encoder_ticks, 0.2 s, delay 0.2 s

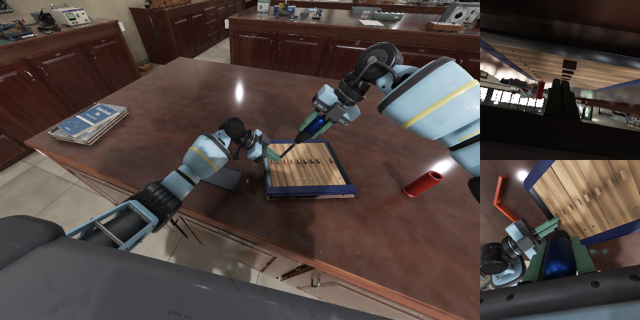R joints 112 25 -70 66 -83 89 -129, 625 -116 203, -4 42 -91, -18 -90 -40, 35. L joints 74 3 -31 65 70 -73 122, 618 -41 65, 8 -81 -58, 100 10 0, 1. Torso joints 384. Base. Head 12 50. Camera 199 16 522, 63 13 -76, 20 -98 0
3320,2333,1257,2804,1109,3063,577,35,2895,2087,1690,2786,2849,1216,3431,1,384,0,0,2048,2180,2612

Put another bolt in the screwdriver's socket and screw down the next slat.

3322,2335,1259,2806,1110,3065,578,25,2895,2086,1692,2789,2854,1217,3429,3,384,0,0,2048,2179,2612
